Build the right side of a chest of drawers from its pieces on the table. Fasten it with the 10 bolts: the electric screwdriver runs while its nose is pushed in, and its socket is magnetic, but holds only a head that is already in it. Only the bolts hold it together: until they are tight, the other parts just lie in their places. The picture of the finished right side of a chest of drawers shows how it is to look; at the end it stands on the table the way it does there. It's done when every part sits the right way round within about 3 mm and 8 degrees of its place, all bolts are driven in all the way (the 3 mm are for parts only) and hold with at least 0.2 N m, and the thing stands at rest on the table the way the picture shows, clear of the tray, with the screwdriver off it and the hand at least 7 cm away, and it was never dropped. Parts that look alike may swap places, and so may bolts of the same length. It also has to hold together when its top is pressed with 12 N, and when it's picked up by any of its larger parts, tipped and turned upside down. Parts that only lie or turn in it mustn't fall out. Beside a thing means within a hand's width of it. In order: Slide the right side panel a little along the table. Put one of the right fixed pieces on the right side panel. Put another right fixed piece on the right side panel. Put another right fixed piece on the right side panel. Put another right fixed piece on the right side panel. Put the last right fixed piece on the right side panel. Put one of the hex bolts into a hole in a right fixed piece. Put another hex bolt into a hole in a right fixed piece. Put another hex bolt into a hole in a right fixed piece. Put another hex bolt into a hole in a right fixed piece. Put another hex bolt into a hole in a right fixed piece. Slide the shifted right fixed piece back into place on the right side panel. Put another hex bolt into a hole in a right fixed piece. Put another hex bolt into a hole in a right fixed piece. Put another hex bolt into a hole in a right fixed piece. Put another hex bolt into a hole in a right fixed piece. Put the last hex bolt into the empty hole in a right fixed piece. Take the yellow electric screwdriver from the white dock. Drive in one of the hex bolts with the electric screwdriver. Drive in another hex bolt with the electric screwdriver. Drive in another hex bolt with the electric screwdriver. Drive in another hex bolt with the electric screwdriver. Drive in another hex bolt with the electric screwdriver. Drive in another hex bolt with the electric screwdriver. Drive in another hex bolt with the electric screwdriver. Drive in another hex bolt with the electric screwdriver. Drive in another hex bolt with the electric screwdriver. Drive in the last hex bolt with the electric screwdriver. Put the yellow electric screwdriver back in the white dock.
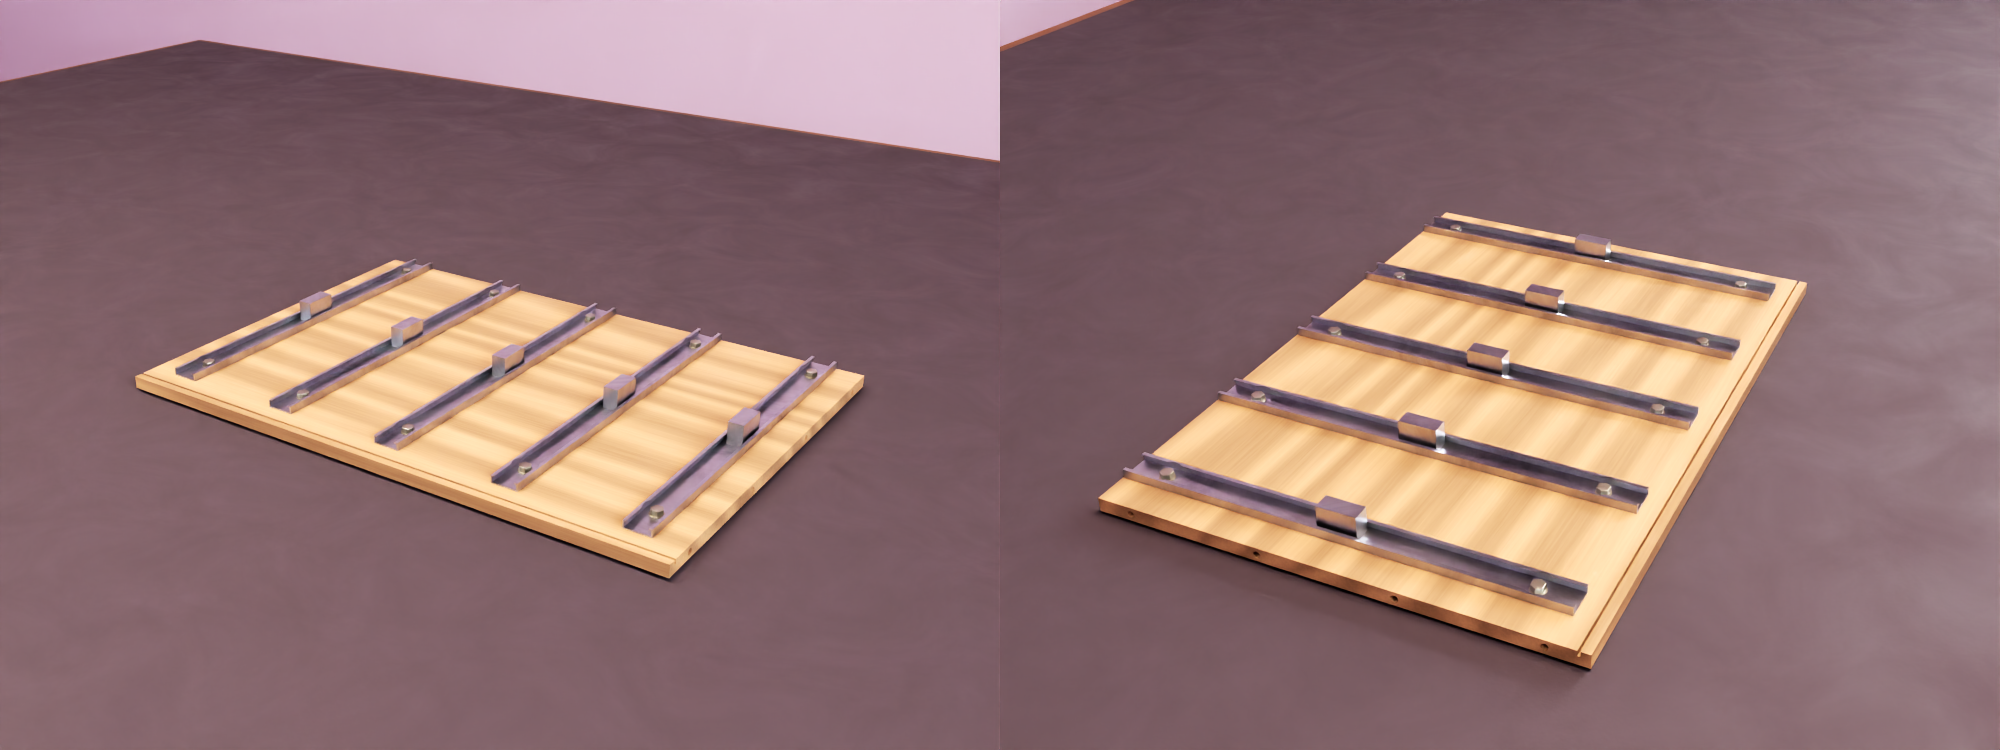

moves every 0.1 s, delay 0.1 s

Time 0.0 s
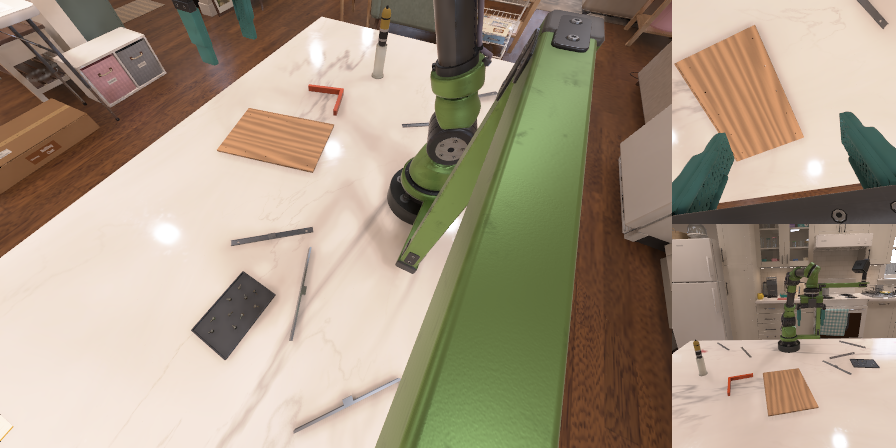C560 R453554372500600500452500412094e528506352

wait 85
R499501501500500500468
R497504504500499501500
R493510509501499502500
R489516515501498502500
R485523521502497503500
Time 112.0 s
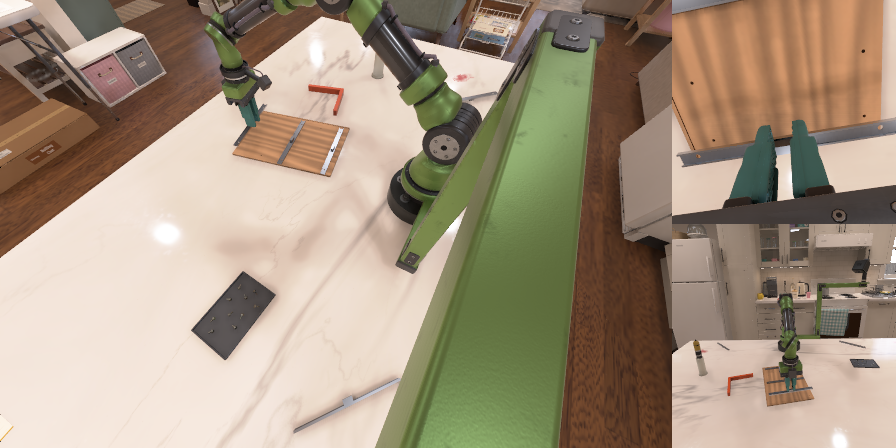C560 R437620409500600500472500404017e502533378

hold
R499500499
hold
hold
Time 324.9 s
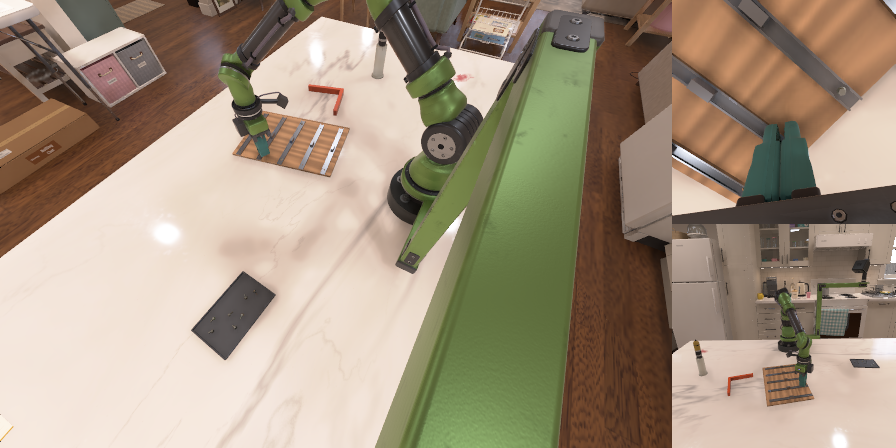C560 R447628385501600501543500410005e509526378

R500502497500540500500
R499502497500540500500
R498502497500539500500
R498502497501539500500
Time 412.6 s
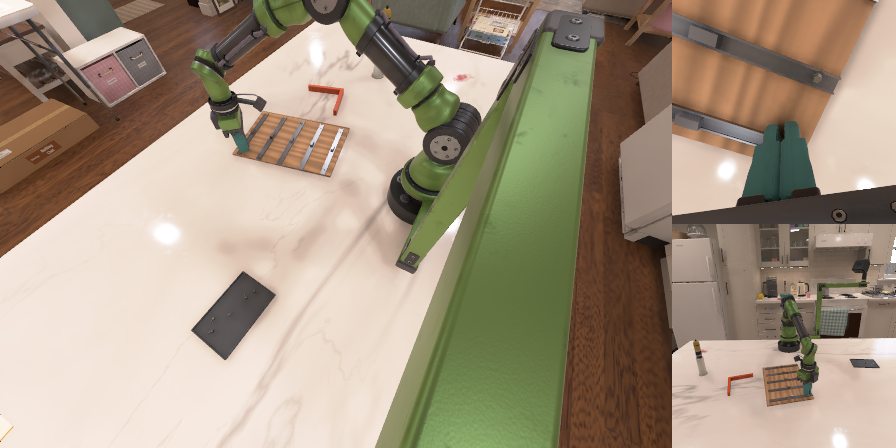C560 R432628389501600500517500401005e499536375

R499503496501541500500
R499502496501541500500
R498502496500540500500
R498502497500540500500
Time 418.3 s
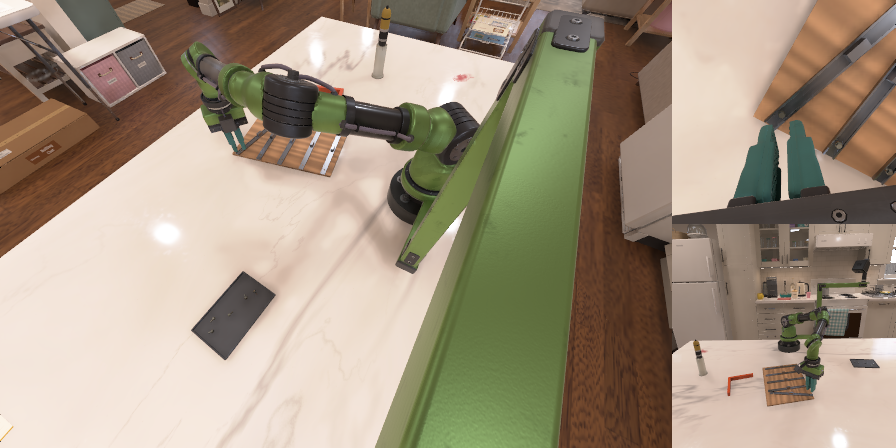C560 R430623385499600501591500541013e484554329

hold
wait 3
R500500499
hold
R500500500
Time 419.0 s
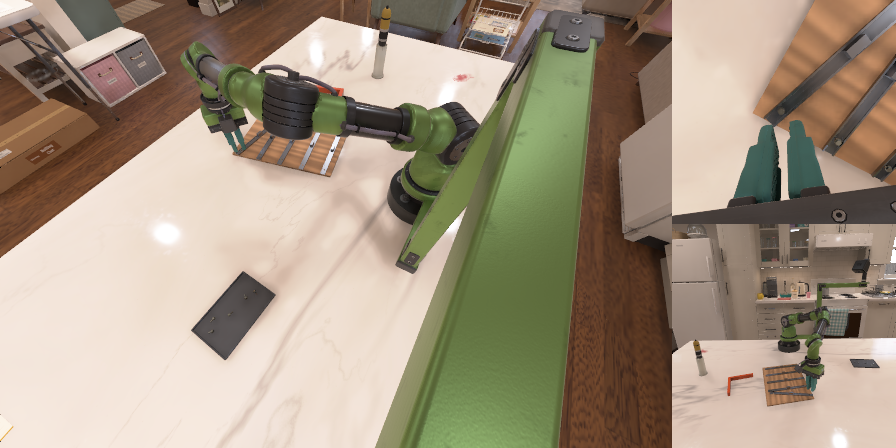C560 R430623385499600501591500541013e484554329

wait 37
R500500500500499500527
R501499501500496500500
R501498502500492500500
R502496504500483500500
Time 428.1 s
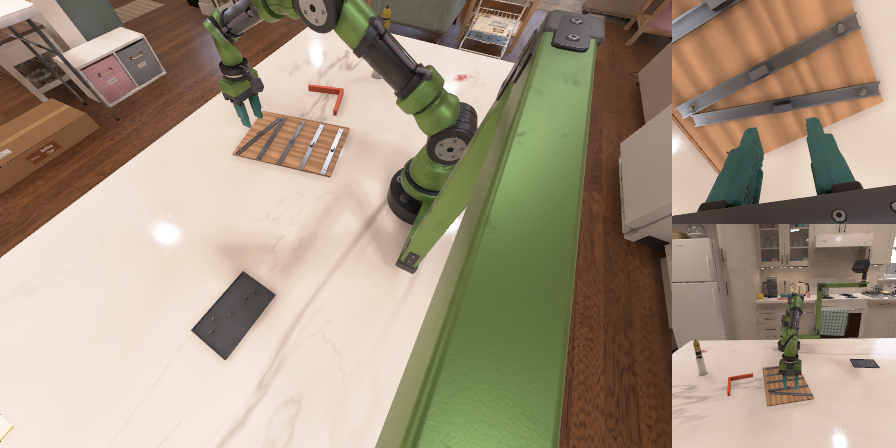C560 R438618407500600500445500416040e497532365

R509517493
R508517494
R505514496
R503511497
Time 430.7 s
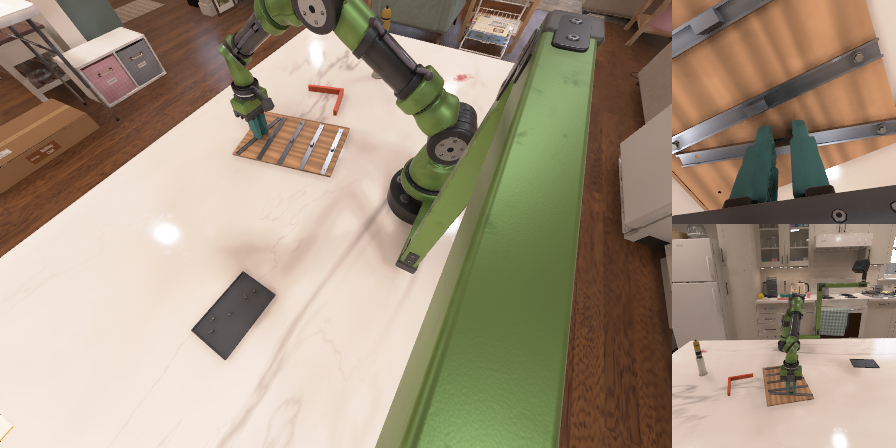C560 R442628405500600500448500415017e496533365

R491499505500486500500
R490500505500486500500
R492501504500488500500
R495500503500491500500
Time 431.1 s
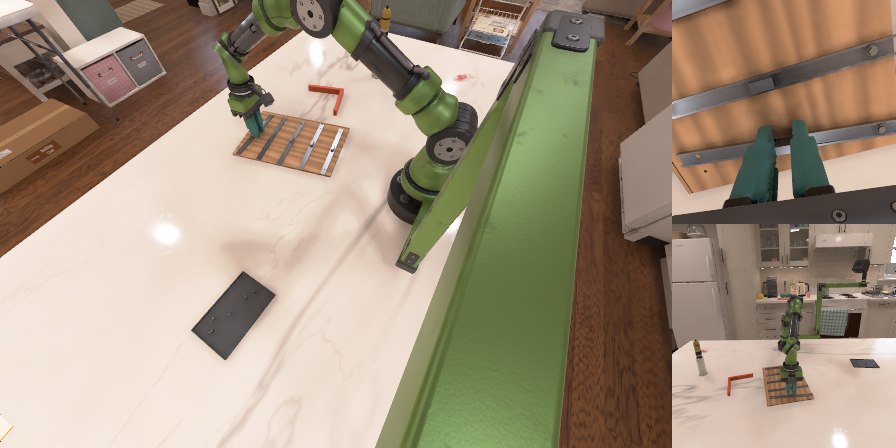C560 R438628407500600500463500407017e495535367

R497500501500495500500
R499500500500498500500
R499500500
hold
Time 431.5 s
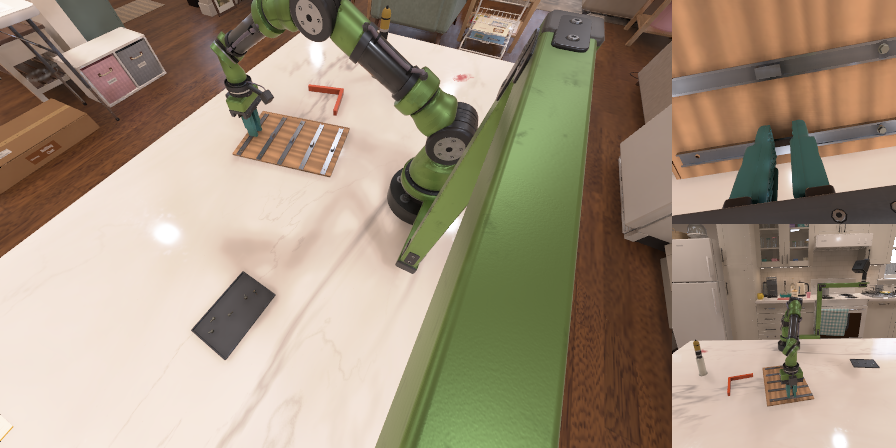C560 R437628407500600500471500404017e495537368

hold
hold
hold
R500500500
R500501500
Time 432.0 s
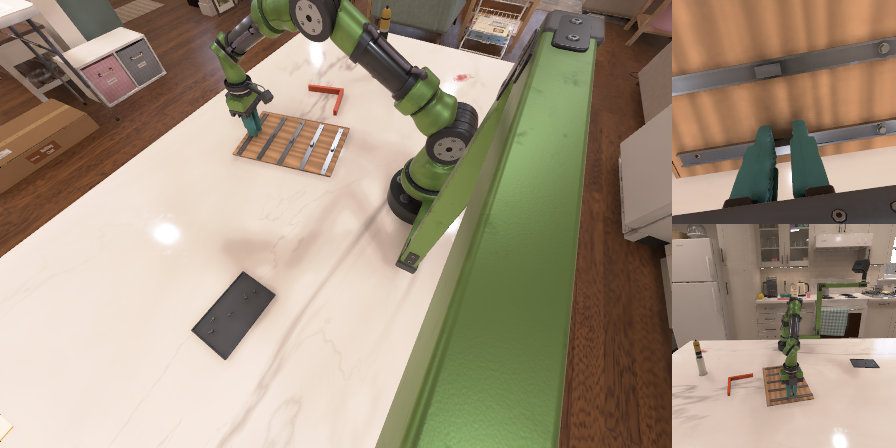C560 R437628407500600500472500404017e495537368

R500501501
hold
hold
R500501500
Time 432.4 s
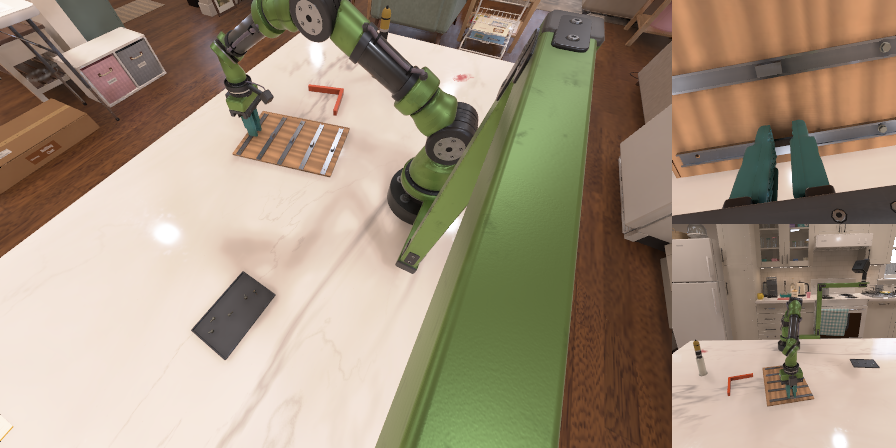C560 R437628408500600500472500404017e495537368

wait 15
R500501500500500500517
hold
hold
hold
hold
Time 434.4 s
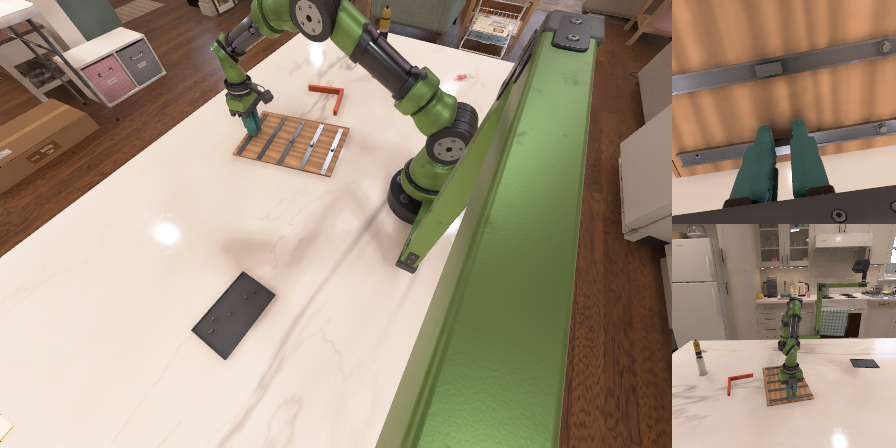C560 R437628408500600500472500404028e495537368

hold
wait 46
R500500500500500500492
R500498500
R500495501
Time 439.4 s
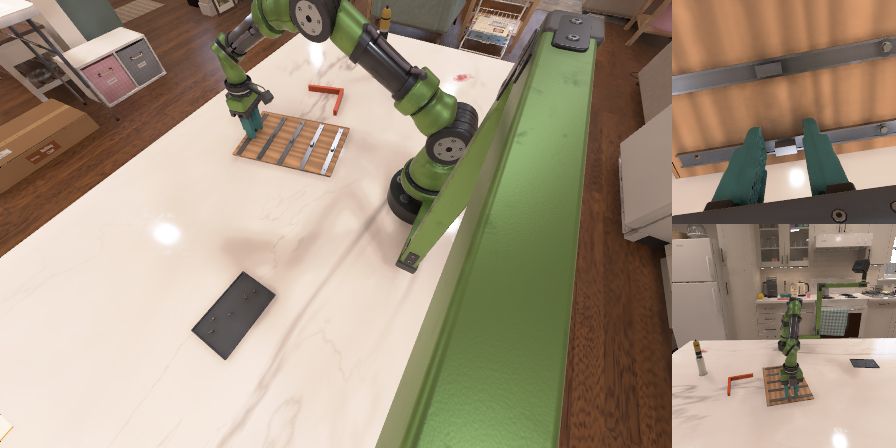C560 R437628408500600500472500404026e495537368

R500491498500498500500
R501487492500494500500
R501484483500487500500
R500483475500479500500
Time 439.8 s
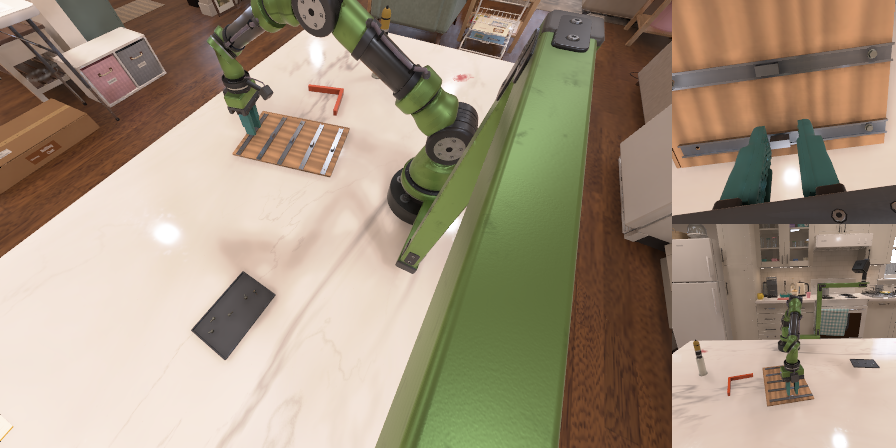C560 R437624405500600500478500403026e496535368

R500486464500473499500
R502491456500468499500e508483480
R503493452500465499500
R501492451500464499500
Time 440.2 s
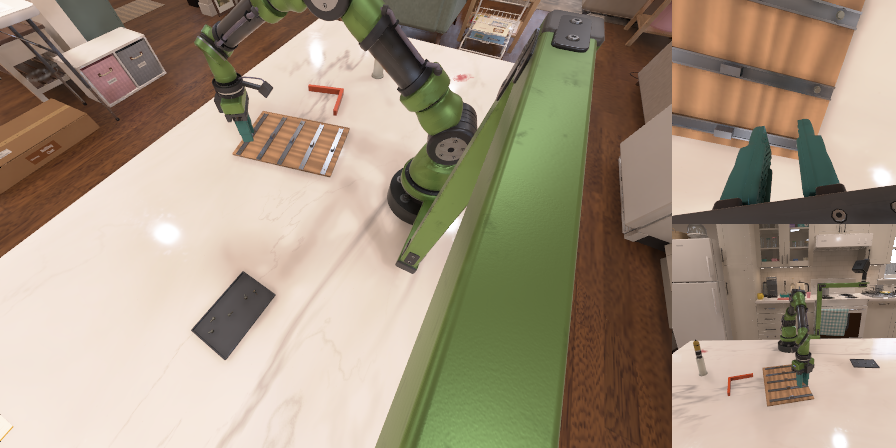C560 R438619390500600500519500402026e499527361

R499491451501464498500
R498493451501464498500
R498495450501464498500
R498494449502464498500
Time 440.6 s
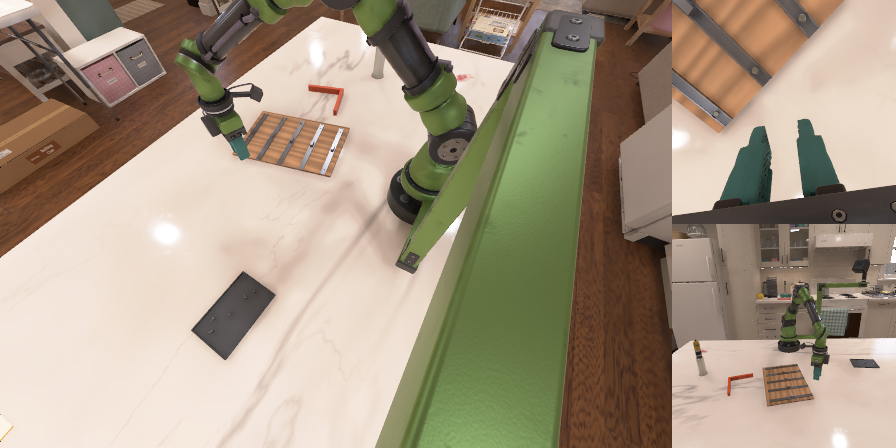C560 R437615369502600503567501426026e503522354

R499495449503463497500
R499497450504463498500
R499498450504464499500
R500499449505464499500
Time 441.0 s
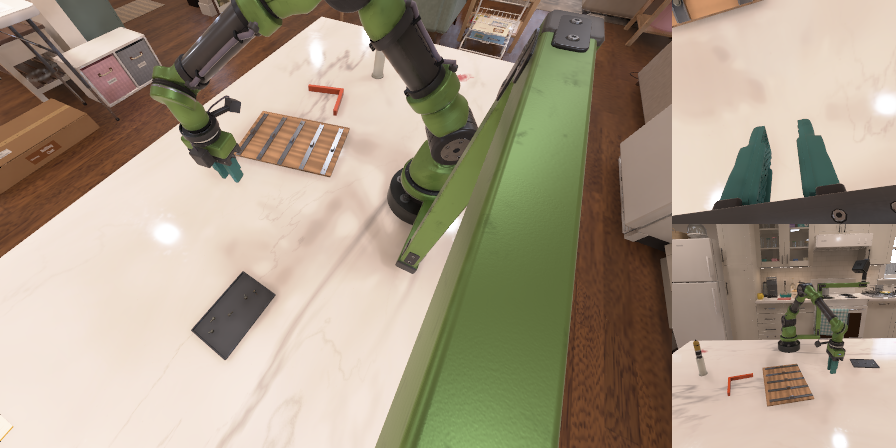C560 R437614347502600509596501471026e504520346

R500501449506464499500
R499503448507464500500
R497503448507465502500
R497502448507465503500
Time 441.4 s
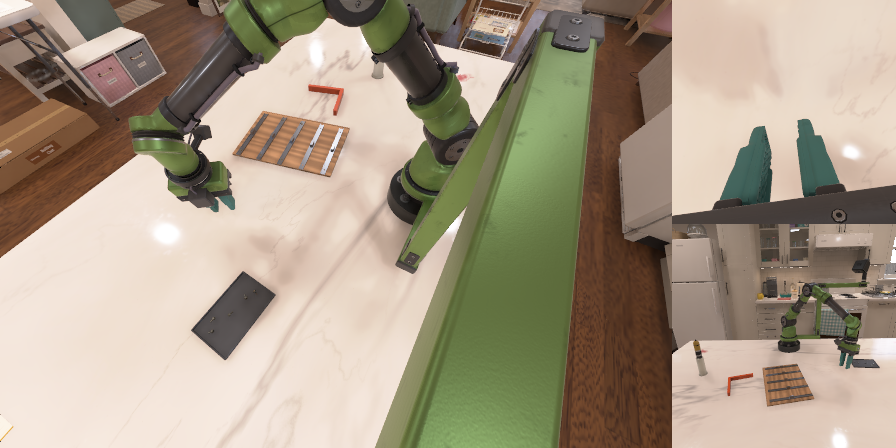C560 R436614325495598518597500525026e504521337

R496502447507465504500
R496504447508464505500
R497506447507464507500
R500507447507465509500
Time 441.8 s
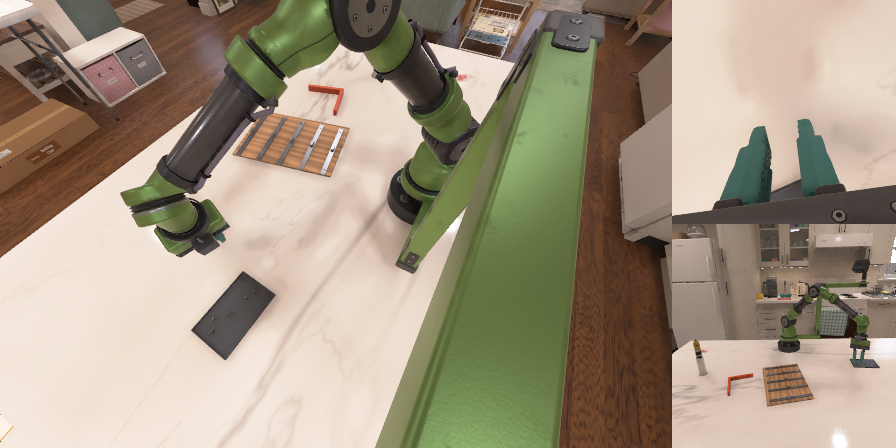C560 R434616300475594522566500575026e505523324

R502507447506465510500
R502506448505465512500e503502489
R501506449503465513500e498504496
R501508450502467513500e494507497
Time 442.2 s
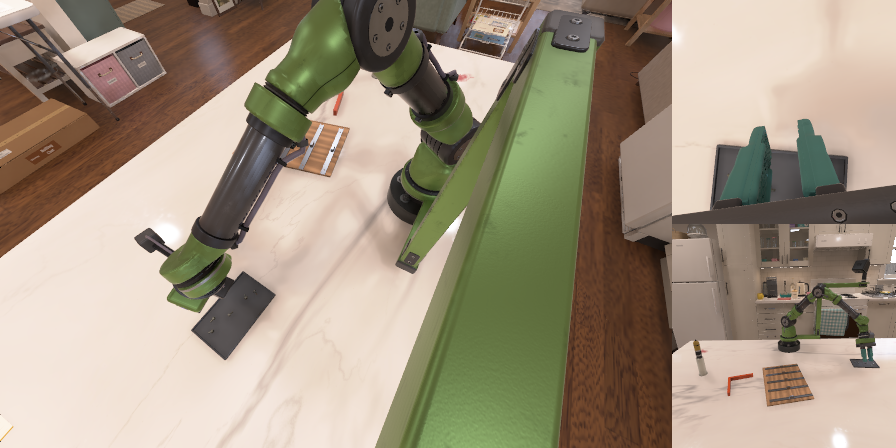C560 R435618280454588512526500596026e507524319

R501510457501472511500
R501511468500479509500e495507495
R501509480499487506500
R500508491499493503500e494505501
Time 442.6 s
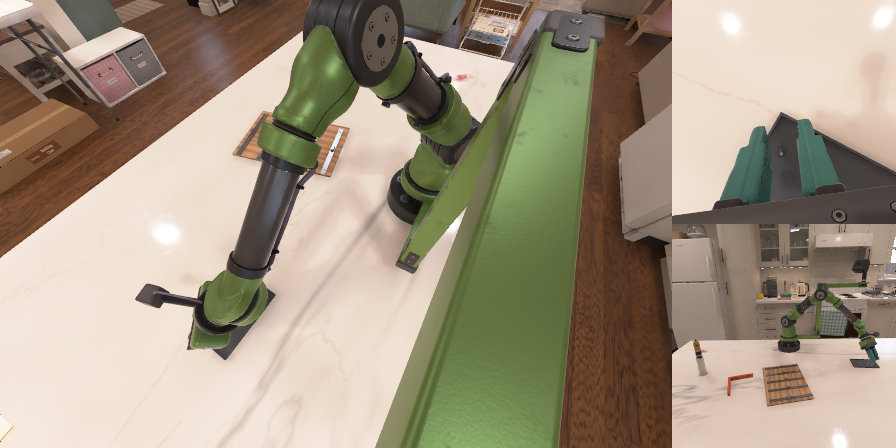C560 R436623263440579493488500599026e504528316

R500504497
R500502500
hold
hold
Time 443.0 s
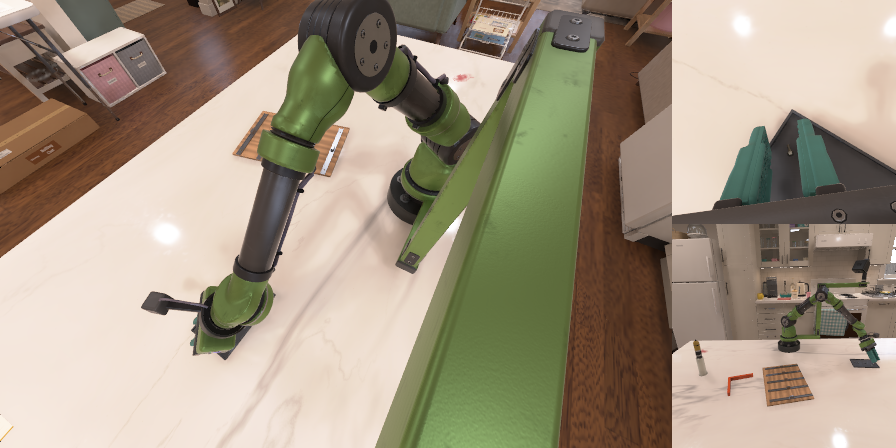C560 R436624262439579491485500599026e503529317

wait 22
R500500500500499500495
R500501500500498500500
R500502500500496500500
R501502500500494500500
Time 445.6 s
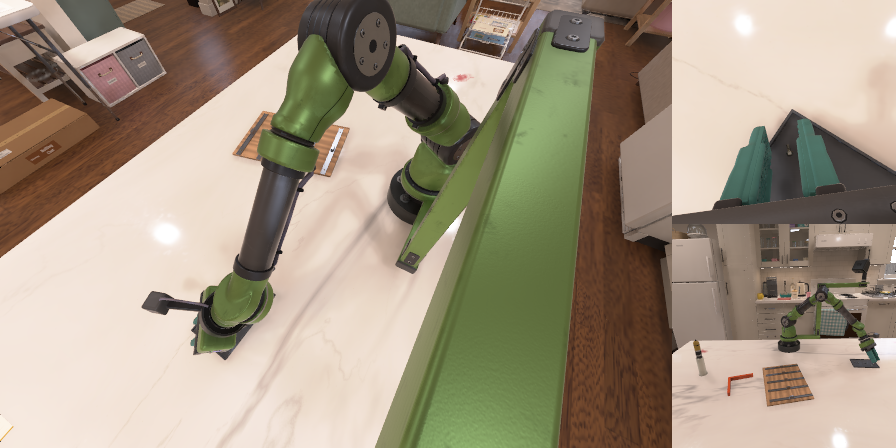C560 R436625262439579489482500598026e503528317

R501503501500492500500
R501503501500492500495
R501503500500492500500
R501504499500493500495
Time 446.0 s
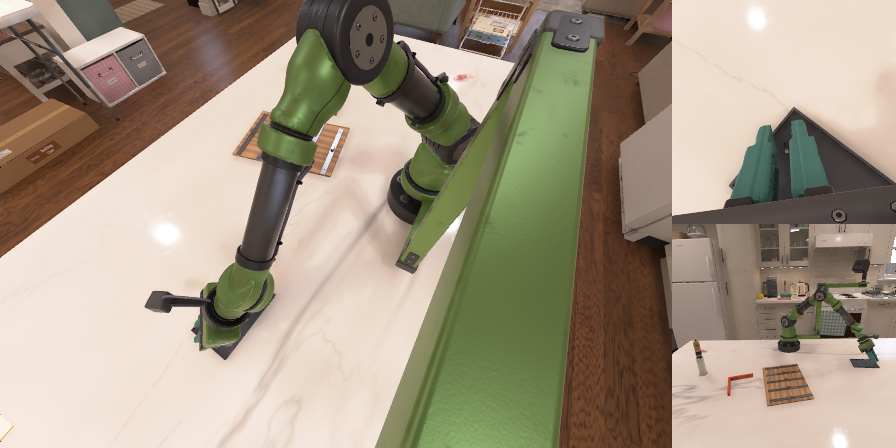C560 R436626262441579483473500596016e503528319

R501505500500494500500
R500505500
R500505500
R500504500
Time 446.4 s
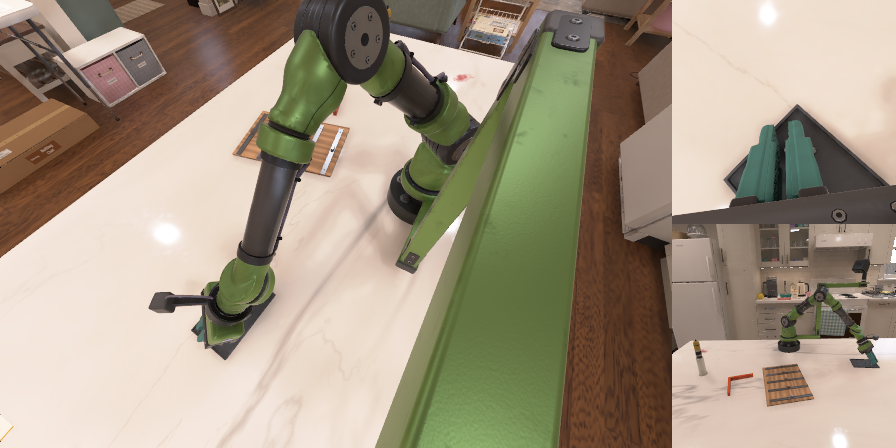C560 R437628262442579479466500594011e502528320

hold
R499501500
R499500500500500500497
hold
R500500500
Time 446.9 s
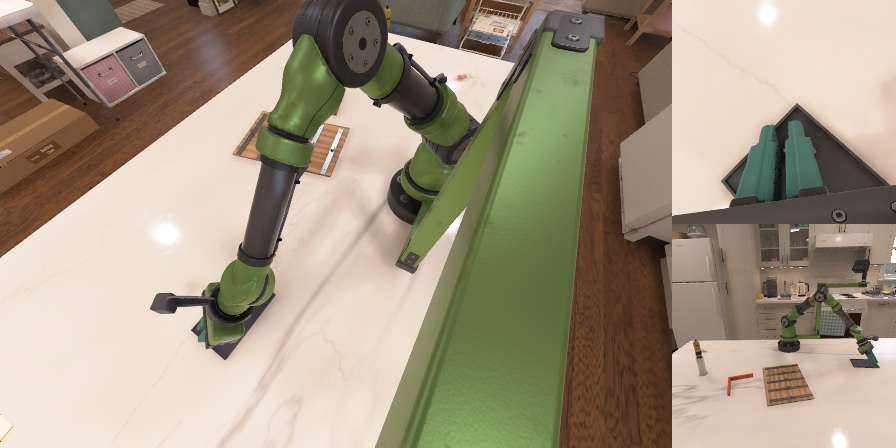C560 R436629262442579479466500594011e501529319

hold
R500500500500500500497
hold
hold
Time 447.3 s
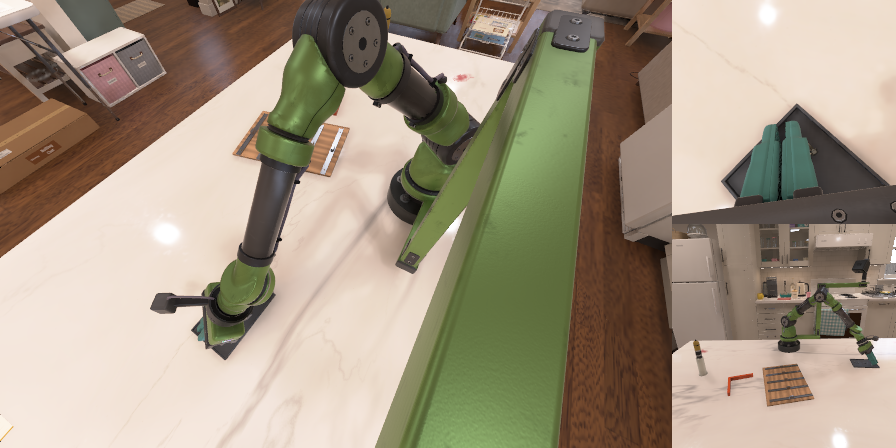C560 R436629262442579479466500594006e501529319

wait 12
R500499500
R500496500
R501491502500501499500
R502487505500504498500
R503484513501509496500
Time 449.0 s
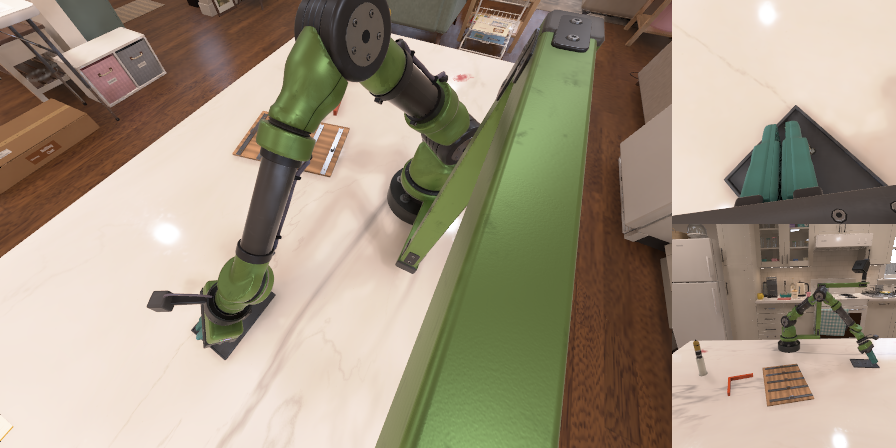C560 R437626263442579480467500595006e502528320

R505483524502515492500
R507485536502521489500
R510488544501527486500
R514491550499530485500
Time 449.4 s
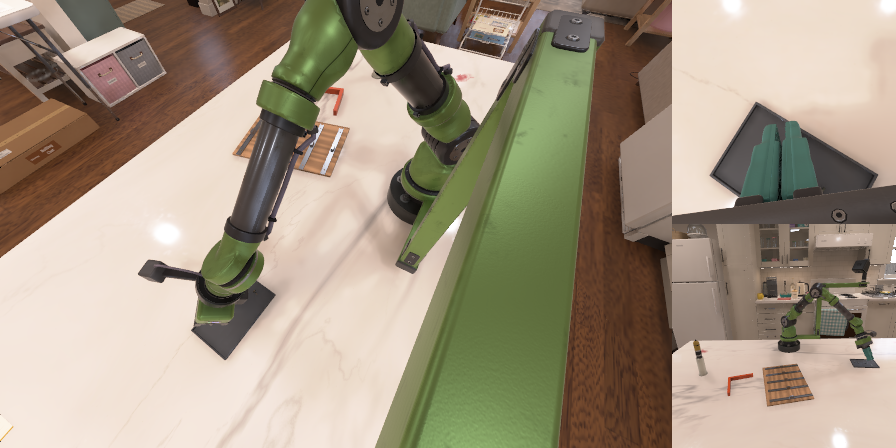C560 R439619275449586495492501600006e505523325

R516493554497531486500
R516495556496530488500
R514494556496530491500
R513494556495530493500
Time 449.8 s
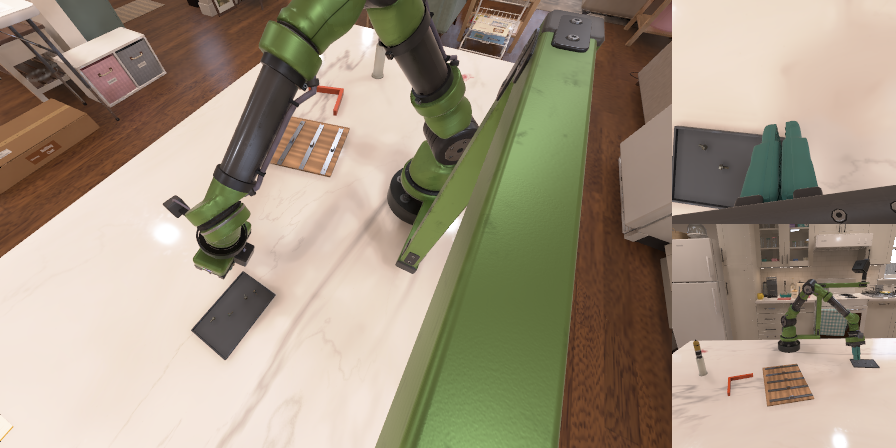C560 R446616300470595510541504591006e509516337

R513496556495530495500
R514498555496529498500
R515498553497528500500
R515498551497528501500
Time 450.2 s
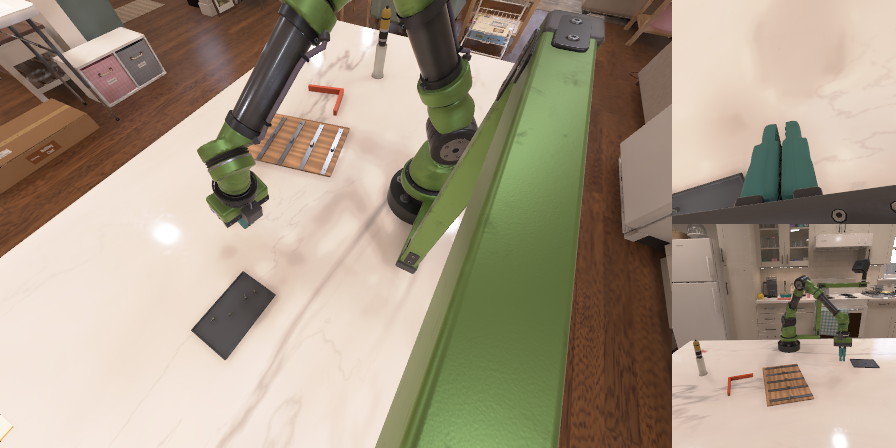C560 R452614323478597514575507565006e517511345

R516499551499527503500
R516501551501527505500
R515502551503527505500
R514504551505526506500
